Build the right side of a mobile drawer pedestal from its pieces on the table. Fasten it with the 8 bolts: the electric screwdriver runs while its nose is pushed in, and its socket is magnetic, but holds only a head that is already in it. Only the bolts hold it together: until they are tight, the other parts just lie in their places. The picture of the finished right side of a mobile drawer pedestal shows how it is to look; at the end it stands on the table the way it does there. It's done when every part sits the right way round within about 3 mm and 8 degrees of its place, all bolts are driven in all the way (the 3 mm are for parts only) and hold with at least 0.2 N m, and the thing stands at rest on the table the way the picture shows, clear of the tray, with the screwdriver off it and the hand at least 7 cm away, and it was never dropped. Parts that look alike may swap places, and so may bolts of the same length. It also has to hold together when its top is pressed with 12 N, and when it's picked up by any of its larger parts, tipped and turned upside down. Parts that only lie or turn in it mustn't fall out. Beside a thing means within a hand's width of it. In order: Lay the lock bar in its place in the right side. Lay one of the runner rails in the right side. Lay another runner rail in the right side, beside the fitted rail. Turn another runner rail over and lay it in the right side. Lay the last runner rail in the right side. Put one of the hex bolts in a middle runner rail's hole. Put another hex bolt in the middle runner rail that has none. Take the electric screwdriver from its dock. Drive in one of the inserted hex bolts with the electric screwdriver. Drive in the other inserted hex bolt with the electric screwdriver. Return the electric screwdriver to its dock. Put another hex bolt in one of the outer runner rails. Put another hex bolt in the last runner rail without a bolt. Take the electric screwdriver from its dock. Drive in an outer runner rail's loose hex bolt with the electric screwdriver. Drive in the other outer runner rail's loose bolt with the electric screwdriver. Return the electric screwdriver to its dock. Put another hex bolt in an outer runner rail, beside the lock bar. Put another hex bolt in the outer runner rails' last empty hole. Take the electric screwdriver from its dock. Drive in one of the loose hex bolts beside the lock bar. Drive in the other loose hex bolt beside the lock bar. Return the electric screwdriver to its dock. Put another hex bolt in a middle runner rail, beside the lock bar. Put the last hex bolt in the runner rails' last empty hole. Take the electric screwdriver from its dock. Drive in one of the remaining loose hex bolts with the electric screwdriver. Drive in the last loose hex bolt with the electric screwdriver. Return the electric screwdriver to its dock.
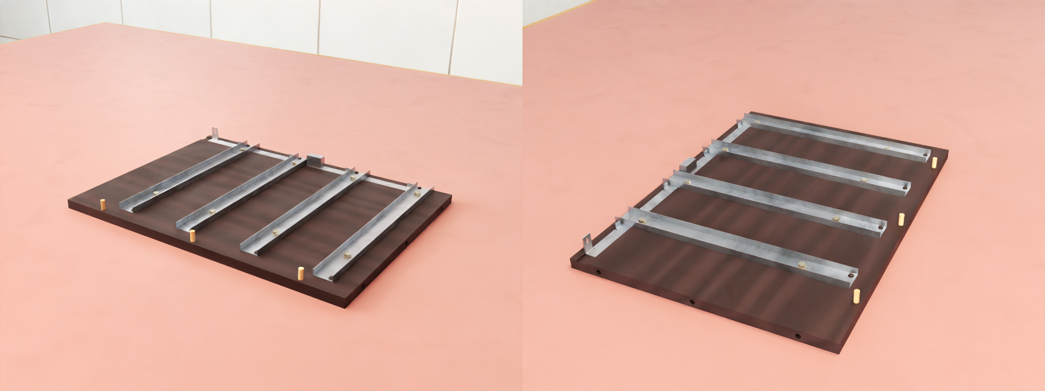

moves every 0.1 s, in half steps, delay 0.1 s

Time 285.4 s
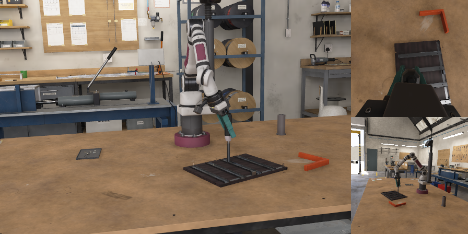C511 R551587599539590517536501407027

hold
hold
hold
hold
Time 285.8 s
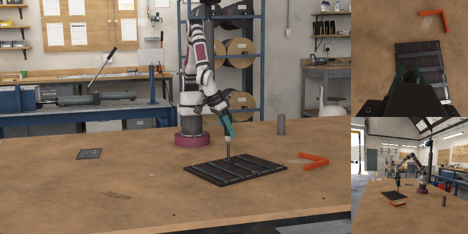C511 R551588599540590517536501407027

hold
hold
hold
hold
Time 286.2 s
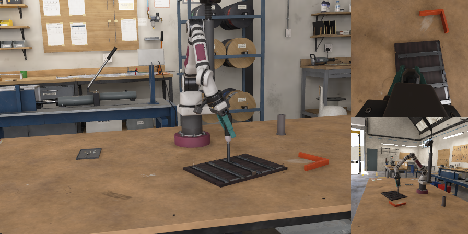C511 R551588599540590517536501407027

hold
hold
hold
R500506500
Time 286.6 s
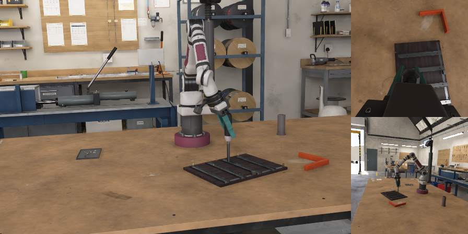C511 R551588599540590517536501407027

hold
R500506500
hold
R500506500
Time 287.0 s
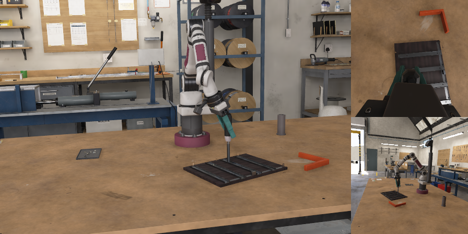C511 R551588599540590517537502407026

R500508500
hold
hold
R500508500
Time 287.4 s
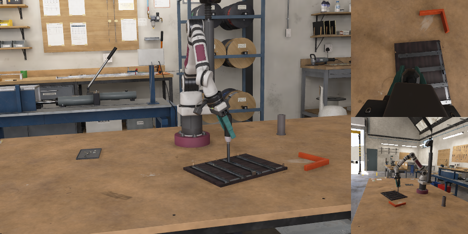C511 R551588599540590517536501407027

hold
hold
R500508500
hold
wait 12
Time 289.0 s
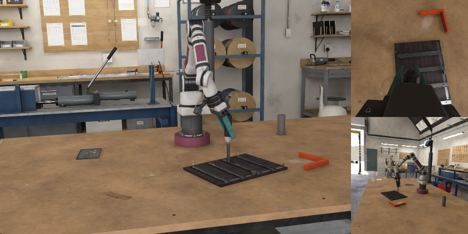C511 R551588599540590517536502407027

hold
hold
hold
hold
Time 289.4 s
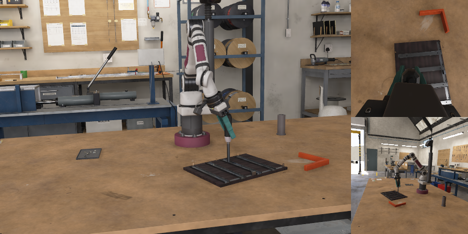C511 R551588599540590517536502407027

hold
hold
hold
hold
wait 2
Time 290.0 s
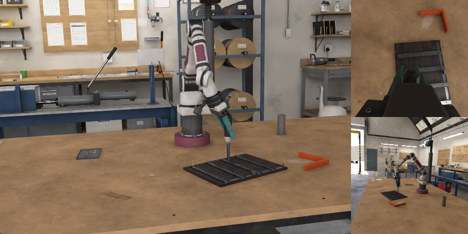C511 R551588599540590517536502407027

R499502502500496500500
R499498502500494500500
R500498500
R500500500500498500500
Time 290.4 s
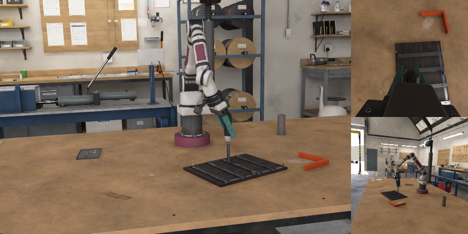C511 R551587599540590518539502408027

R500500500
hold
hold
R500498500
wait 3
R500496500
hold
R500496500
R500496500
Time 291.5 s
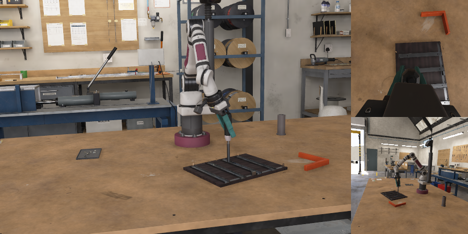C511 R551587600539590518539501408027

R500494500
R500494500
R500496500
R500496500
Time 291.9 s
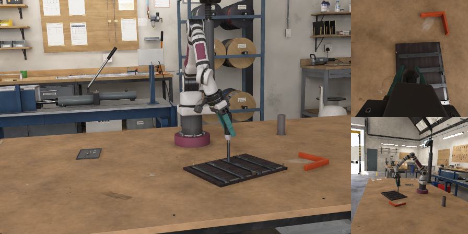C511 R551586600540590518539501408027

hold
hold
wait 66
R496494499500502500500
R489480494500504500500
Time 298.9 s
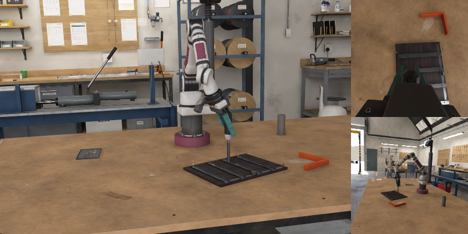C511 R551586600540590518539501408027

R473472481499510502500
R446478463499522502500
R431486455500528500500
R445492465500524500500
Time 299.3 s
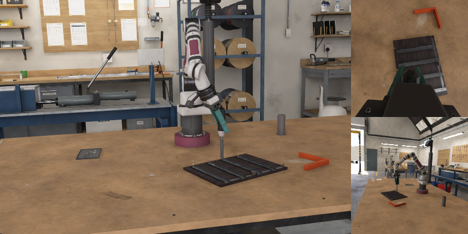C511 R542581594541590513528501404027

R465494479499516502500
R485498490
hold
hold
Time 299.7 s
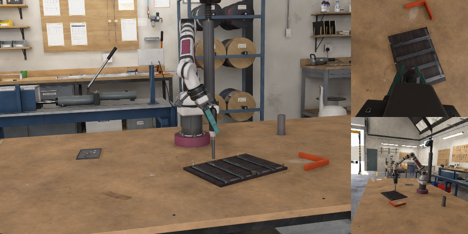C511 R536581589542590509518501402027

R500498500
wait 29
R500500500
R500504500500498500500
R500510500
R498514499500498500500
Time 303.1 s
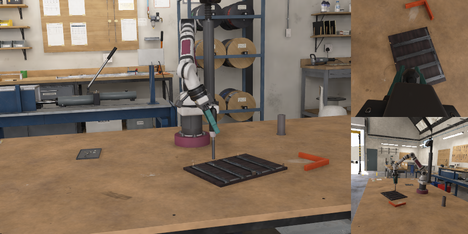C511 R536581589542590509519501402027

R498514499500498500500
R500510500500496500500
R500508500
R500506500500498500500
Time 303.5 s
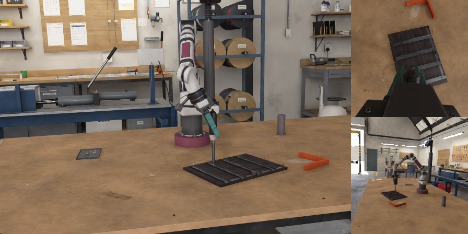C511 R536584589542590510521501402027

R500504500500498500500
hold
hold
hold
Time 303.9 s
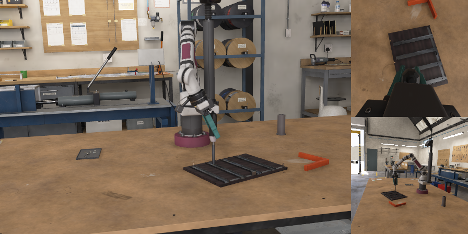C511 R536585589541590511522501403027

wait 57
R500500500
R500502500
R500504500
R500504500
R500504500
hold
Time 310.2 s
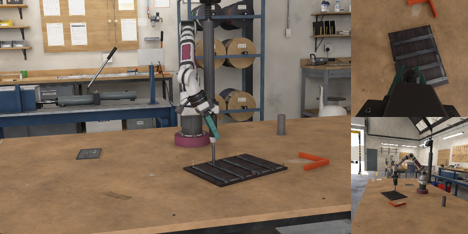C511 R536586589541590511522501403027

R500506500
hold
R500506500
hold
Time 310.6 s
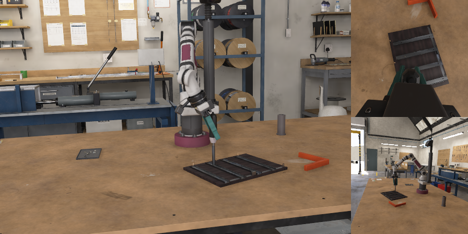C511 R536586589542590511522501403027

hold
R500506500
hold
hold
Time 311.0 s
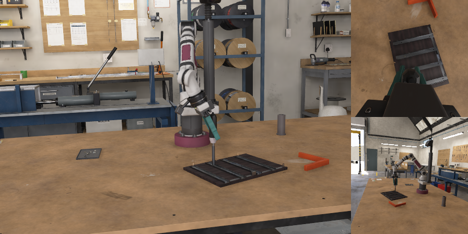C511 R536587589541590511522501403027

hold
R500504500
R500506500
hold
R500506500
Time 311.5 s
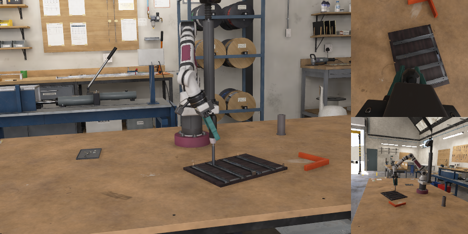C511 R536587589542590511522501403027

R500508500
hold
hold
hold
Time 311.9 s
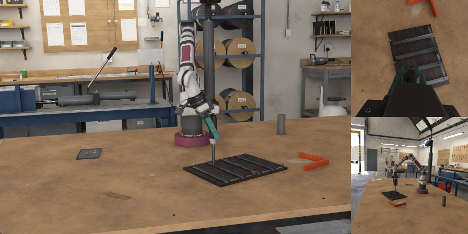C511 R536587589542590511522501403027

hold
hold
hold
hold
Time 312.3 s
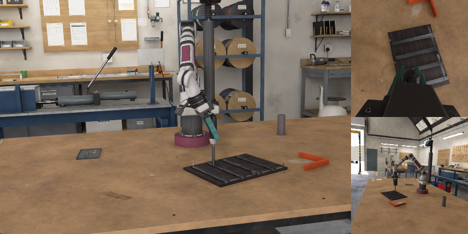C511 R536587589542590511522501403027

hold
hold
hold
hold
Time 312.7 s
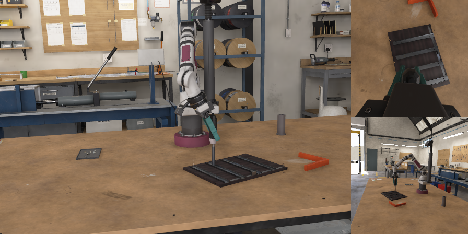C511 R536587589542590511522501403027

hold
hold
hold
hold
